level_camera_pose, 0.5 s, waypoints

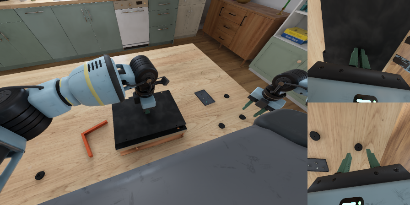R 501 487 312, 1 100 0, 62 0 -78, 46. L -31 416 273, 0 100 1, 28 1 -96, 7. Base. Head -18 53. Camera 557, 0 80 60, 100 0 0
R625622328501600500562500422046 L492604318500600501528501404007 B500500500 E500500

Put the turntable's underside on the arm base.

R625622328501600500563500422046 L492606319500600501528501404000 E501500
